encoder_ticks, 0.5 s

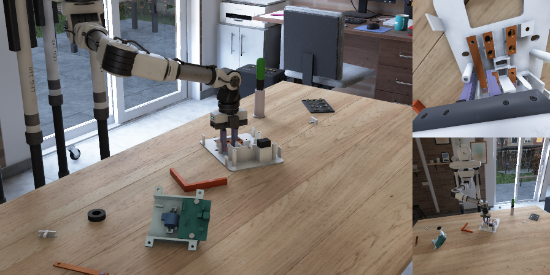R joints 31 88 -107 101 82 -74 -79, 722 152 33, 5 -2 -100, 49 87 0, 24. Torso joints 663. Base. Camera 1749 -1290 779, -57 73 -37, 79 61 0
2400,3052,829,3195,2978,1206,1150,24,663,0,0,2048

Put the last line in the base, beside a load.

2403,3058,838,3200,2986,1198,1149,24,671,0,0,2048
